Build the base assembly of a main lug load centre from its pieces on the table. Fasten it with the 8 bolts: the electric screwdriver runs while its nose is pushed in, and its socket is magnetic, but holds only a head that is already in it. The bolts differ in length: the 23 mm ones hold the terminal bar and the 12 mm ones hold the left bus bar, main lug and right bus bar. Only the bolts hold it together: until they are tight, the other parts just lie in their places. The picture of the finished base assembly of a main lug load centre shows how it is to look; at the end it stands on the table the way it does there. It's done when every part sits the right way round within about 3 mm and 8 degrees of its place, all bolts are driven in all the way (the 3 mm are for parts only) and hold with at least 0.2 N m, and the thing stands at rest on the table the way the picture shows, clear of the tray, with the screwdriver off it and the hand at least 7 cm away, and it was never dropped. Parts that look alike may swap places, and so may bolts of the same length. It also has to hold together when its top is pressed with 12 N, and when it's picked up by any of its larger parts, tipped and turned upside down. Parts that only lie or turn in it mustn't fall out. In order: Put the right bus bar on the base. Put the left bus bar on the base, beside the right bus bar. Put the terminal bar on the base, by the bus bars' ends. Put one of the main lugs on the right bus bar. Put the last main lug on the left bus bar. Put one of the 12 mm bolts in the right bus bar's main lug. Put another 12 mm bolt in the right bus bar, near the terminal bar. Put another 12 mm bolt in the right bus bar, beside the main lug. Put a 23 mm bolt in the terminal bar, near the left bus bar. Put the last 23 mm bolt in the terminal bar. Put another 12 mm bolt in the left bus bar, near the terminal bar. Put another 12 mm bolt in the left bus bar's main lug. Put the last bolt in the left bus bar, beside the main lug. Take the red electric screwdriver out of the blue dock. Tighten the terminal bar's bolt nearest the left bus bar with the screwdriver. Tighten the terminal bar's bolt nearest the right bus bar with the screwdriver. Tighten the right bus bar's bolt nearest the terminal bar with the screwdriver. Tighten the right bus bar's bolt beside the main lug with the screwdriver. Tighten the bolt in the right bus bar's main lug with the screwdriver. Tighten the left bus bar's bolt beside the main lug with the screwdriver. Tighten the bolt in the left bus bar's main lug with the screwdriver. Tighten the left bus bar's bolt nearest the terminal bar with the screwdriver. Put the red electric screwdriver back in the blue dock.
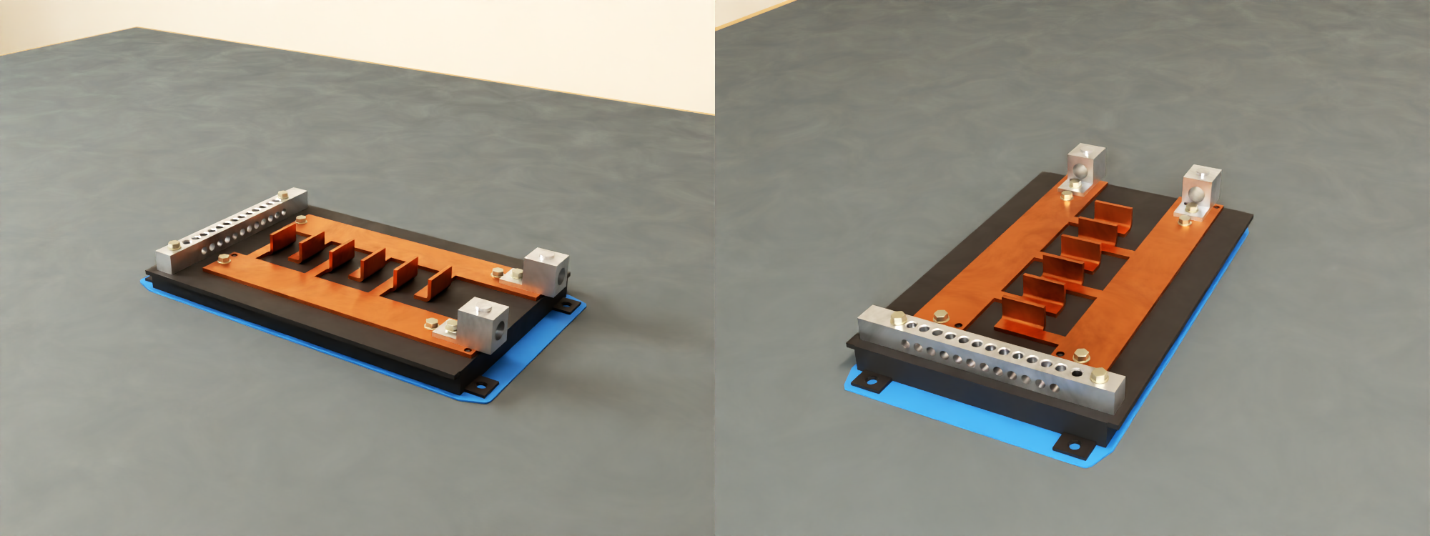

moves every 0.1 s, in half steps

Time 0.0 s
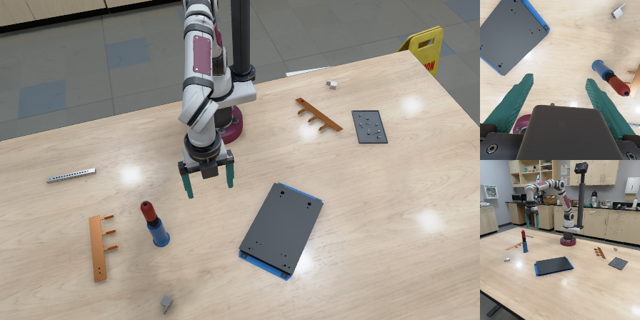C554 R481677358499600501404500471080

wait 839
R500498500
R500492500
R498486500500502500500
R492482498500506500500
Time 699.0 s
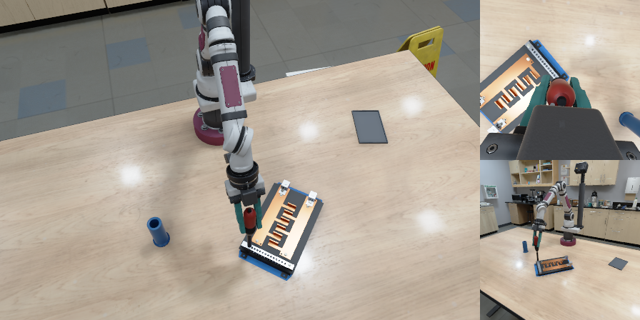C554 R504703346510594468405500470030

R500508498
hold
R500506500
hold
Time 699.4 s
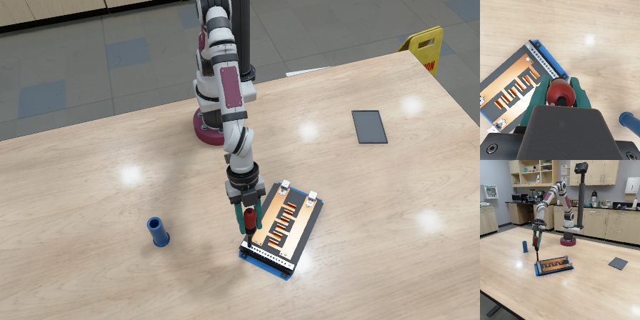C554 R504703346510594468405500470030

R500506500
R500508500
hold
hold
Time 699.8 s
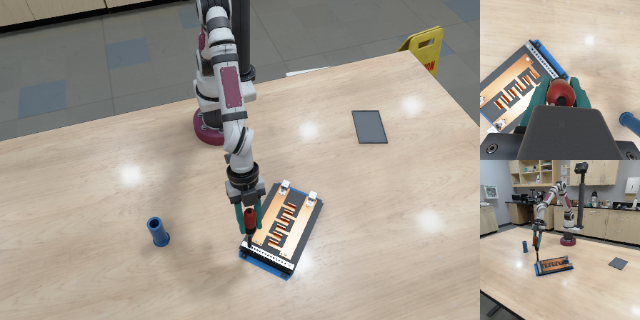C554 R504704346510594468405500470030

R500508502
hold
R500508502
hold
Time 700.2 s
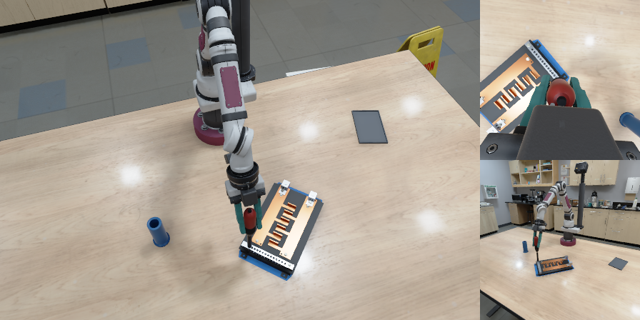C554 R504704346510594468405500470030

R500510500
hold
hold
hold
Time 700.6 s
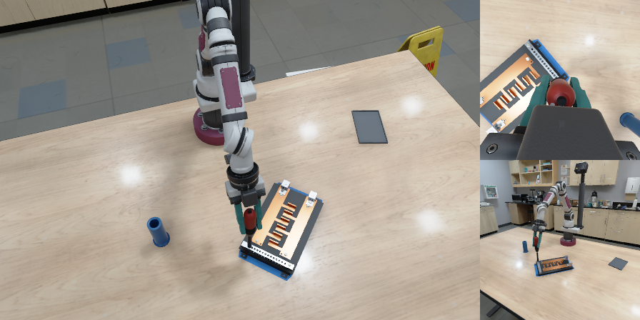C554 R504704346510594468405500470030

R500508500
R500510500
hold
R500508502
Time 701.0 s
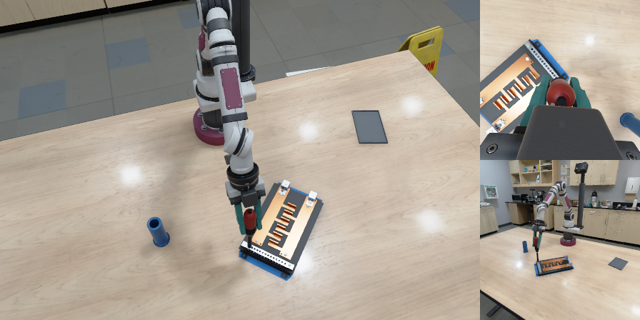C554 R504704346510594468405500470030

hold
hold
hold
hold
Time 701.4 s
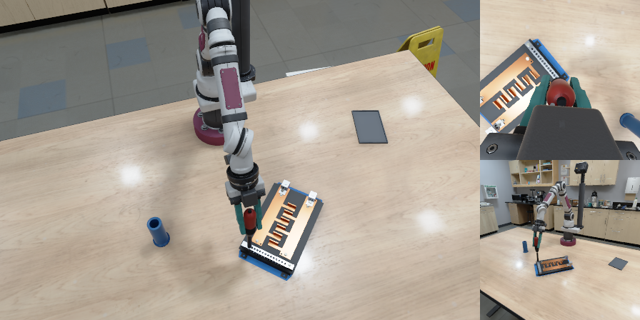C554 R504705346510594468405500469030

hold
hold
hold
hold
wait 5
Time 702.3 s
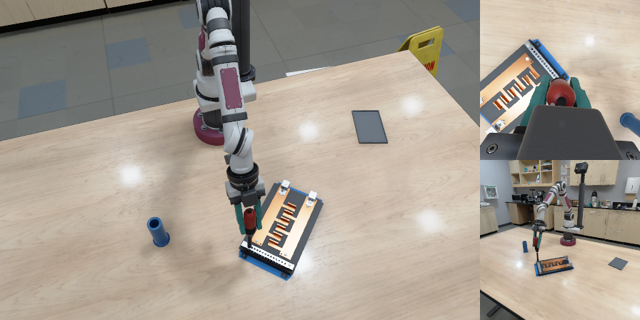C554 R504705346510594468405500470030

hold
hold
hold
hold
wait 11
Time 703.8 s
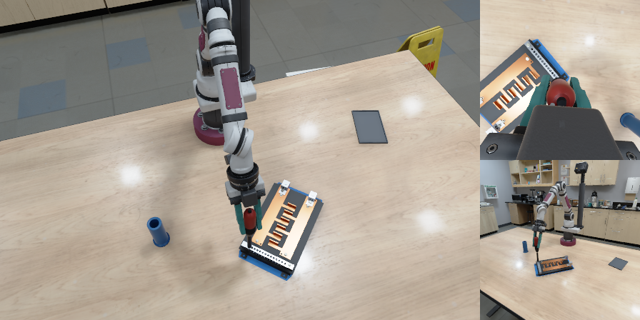C554 R504705346510594468405500470030

hold
hold
hold
hold
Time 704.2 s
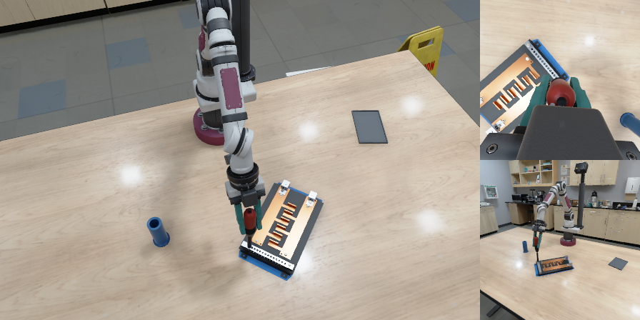C554 R504705346510594468405500470030

hold
hold
hold
hold
